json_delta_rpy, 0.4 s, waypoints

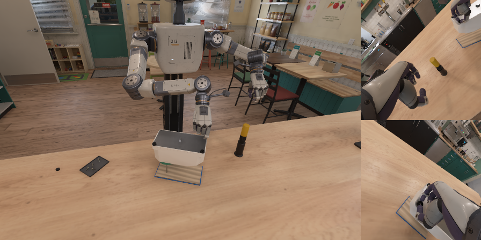R 620 -18 201, 0 0 -100, 96 -26 0, 5, tips 17 32 107, 18 59 108, 7 44 64, -10 42 57, -22 41 52. L 470 299 272, 1 0 -100, -98 18 -1, 18, tips 17 -24 107, 17 -70 108, 6 -43 74, -10 -40 66, -21 -39 59. Base. Camera 1192 -284 687, -81 22 -55, 25 97 2

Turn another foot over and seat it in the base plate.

{"right": {"grip": 0.00, "thumb": {"thumb_x": 0.0, "thumb_y": 1.9, "thumb_z": -1.4}, "index": {"index_x": 1.0, "index_y": -5.8, "index_z": -3.0}, "middle": {"middle_x": 0.0, "middle_y": 0.0, "middle_z": -0.1}, "ring": {"ring_x": -0.5, "ring_y": -0.4, "ring_z": 0.6}, "little": {"little_x": 0.5, "little_y": -0.2, "little_z": 0.2}}, "left": {"position": {"x": 0.1, "y": 0.0, "z": 0.1}, "thumb": {"thumb_x": 0.2, "thumb_y": 0.2, "thumb_z": 0.0}, "index": {"index_x": 0.0, "index_y": -0.2, "index_z": -0.1}, "middle": {"middle_x": 0.0, "middle_y": 0.0, "middle_z": 0.1}, "ring": {"ring_x": -0.1, "ring_y": -0.2, "ring_z": -0.4}, "little": {"little_x": 0.7, "little_y": 0.4, "little_z": -0.8}}}
